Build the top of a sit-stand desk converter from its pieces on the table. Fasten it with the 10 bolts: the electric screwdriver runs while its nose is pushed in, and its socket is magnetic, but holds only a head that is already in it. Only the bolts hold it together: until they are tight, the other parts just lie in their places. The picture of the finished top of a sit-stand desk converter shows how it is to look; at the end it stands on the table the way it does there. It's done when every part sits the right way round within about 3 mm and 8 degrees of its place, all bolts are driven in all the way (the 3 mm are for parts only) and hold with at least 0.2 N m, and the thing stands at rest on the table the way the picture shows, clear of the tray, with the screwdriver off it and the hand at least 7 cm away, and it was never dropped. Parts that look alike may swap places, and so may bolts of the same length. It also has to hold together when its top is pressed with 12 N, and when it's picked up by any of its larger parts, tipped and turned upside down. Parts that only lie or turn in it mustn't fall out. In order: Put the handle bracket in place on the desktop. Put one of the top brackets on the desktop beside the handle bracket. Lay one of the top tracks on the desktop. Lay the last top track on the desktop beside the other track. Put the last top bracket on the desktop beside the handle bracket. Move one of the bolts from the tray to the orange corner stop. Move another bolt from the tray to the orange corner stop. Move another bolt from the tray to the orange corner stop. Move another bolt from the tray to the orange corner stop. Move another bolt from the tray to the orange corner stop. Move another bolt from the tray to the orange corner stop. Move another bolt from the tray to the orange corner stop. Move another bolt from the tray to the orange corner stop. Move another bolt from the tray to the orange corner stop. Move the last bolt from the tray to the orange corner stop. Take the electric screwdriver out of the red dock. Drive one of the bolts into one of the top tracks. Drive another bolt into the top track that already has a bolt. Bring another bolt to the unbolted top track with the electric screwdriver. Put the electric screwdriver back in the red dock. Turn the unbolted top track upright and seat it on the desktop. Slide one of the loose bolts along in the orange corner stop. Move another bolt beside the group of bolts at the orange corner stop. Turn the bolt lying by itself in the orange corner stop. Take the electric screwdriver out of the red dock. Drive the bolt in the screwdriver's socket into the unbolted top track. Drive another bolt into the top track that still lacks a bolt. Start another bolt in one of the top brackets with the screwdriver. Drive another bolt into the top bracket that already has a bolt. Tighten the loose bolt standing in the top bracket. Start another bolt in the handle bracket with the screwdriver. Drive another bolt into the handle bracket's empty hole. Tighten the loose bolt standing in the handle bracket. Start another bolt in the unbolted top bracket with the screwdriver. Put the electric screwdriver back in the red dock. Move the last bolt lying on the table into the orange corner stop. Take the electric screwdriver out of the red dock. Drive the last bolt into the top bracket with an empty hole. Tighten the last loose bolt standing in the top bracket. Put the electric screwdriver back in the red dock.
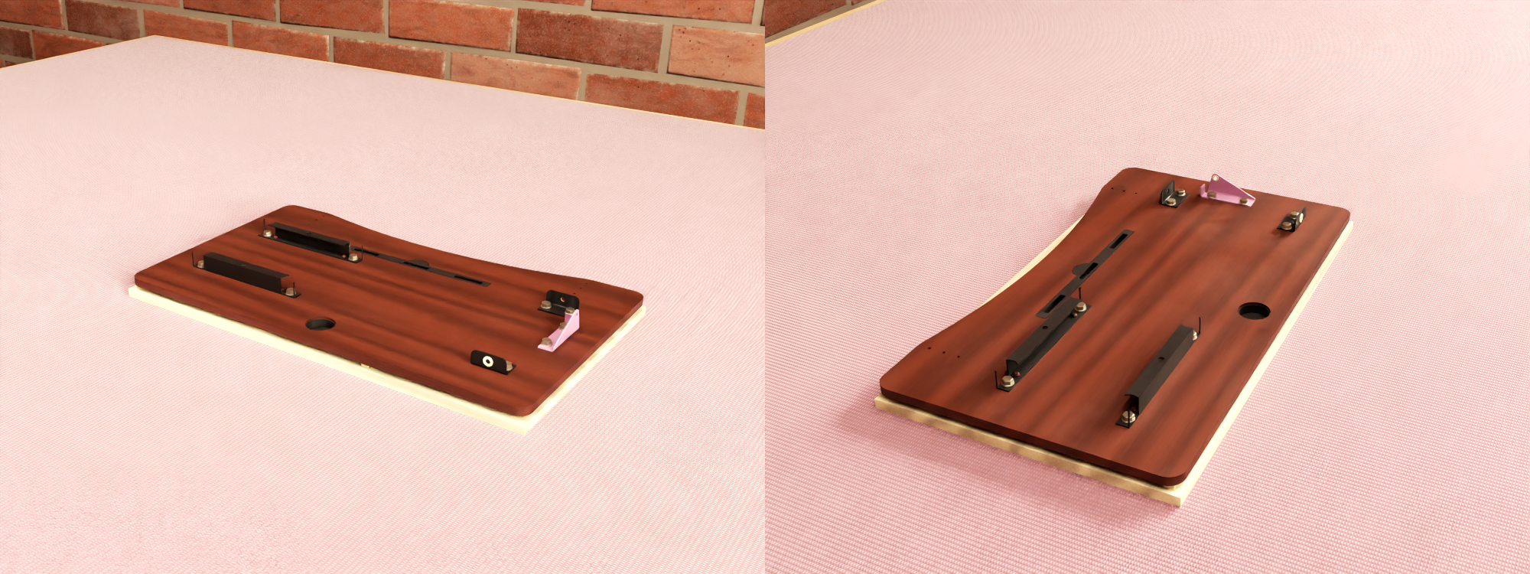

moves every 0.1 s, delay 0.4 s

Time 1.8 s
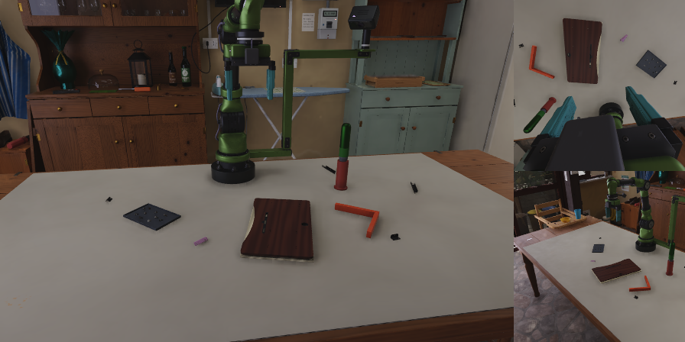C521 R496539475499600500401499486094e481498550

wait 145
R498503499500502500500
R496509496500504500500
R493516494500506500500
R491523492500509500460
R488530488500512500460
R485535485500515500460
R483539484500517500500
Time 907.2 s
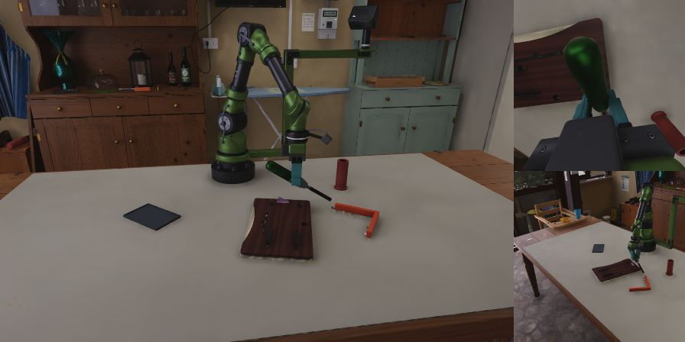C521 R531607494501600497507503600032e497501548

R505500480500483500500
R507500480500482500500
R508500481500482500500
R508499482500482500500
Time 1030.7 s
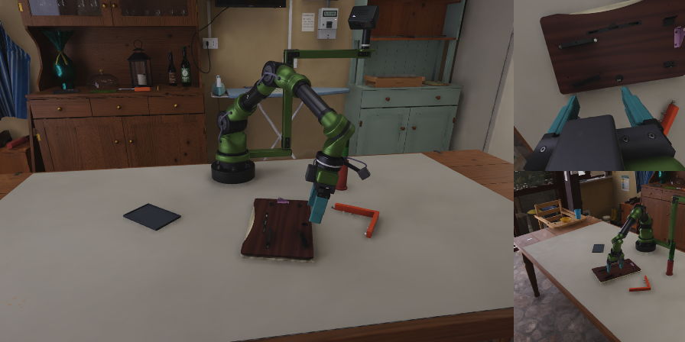C521 R536610447480598501508500600079e515529513

R499502500500500500500
R500500500
hold
hold
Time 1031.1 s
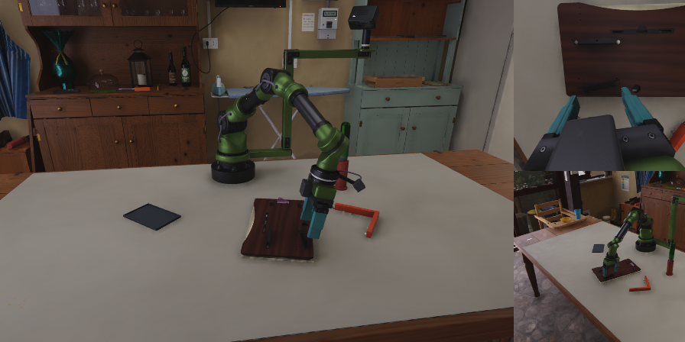C521 R533617442480598499495500600079e514533509

hold
hold
hold
hold
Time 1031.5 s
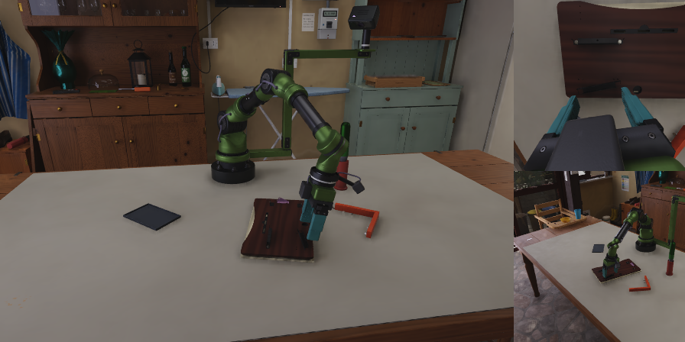C521 R533617442480598499495500600079e514533509

hold
hold
hold
hold
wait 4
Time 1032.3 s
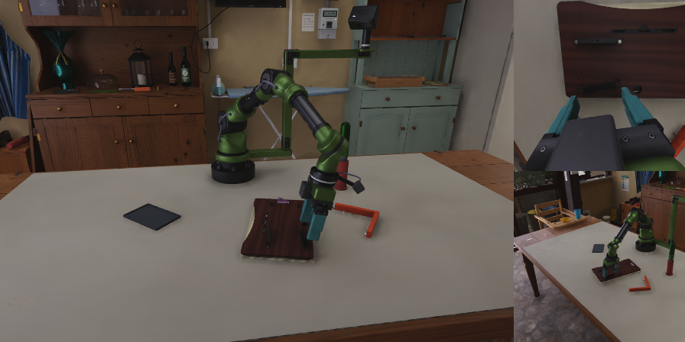C521 R533617442480598499495500600079e514533509

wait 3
R500502500
R499506500500499500500
R499509500
R499509500500499500500
R499508500
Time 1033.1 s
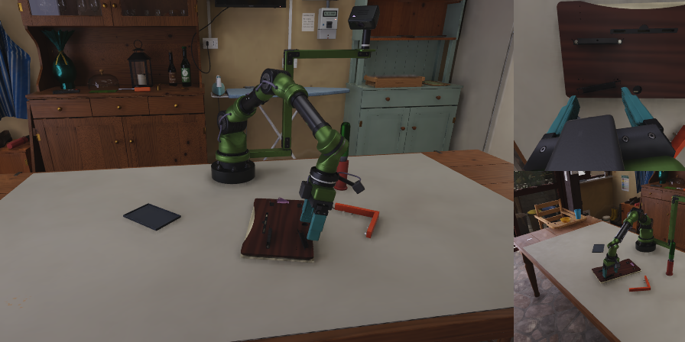C521 R533617442480598499495500600079e514533509

R500507500
R500506500
R500506500
R500505501
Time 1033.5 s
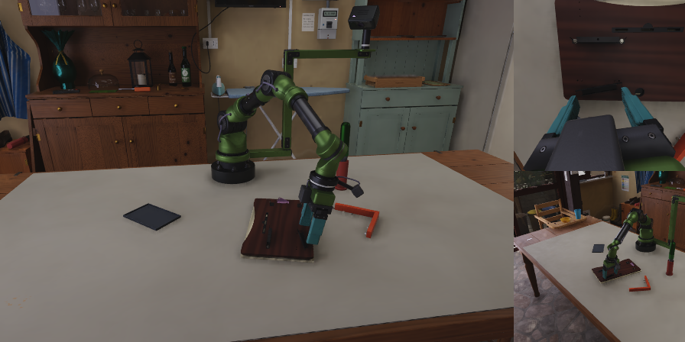C521 R532620442480598498493500600079e514534508

hold
R500500500500500500488
R500500499
hold
